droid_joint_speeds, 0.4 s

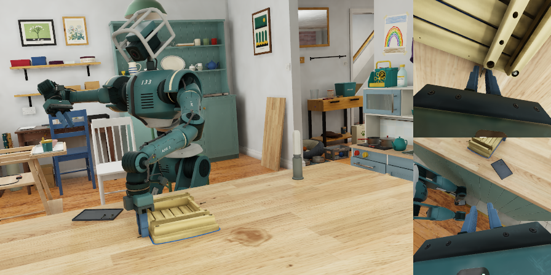R joints 87 71 -75 120 -58 71 -56, 375 -172 294, 0 64 -77, 97 17 15, 24. L joints 59 41 -56 42 65 -81 -27, 559 456 16, 0 0 -100, 40 92 0, 16. Torso joints 382. Base. Camera 1226 1255 447, -77 -62 -16, -61 79 -8

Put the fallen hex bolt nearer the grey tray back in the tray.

[0.00, 0.00, 0.00, 0.00, 0.00, 0.00, 0.00, 0.79, -0.01, -0.02, 0.00, -0.03, 0.00, 0.02, -0.01, 0.86, 0.000, 0.000, 0.000, 0.000]
